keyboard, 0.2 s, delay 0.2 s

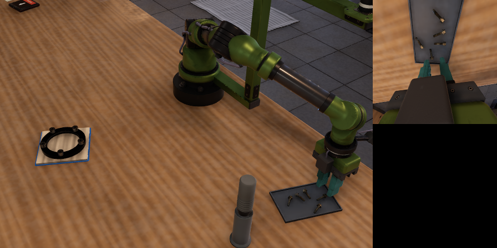R 344 768 703, 2 100 1, -50 0 87, 26. Camera 802, 0 63 78, 100 0 0

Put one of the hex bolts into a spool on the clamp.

-
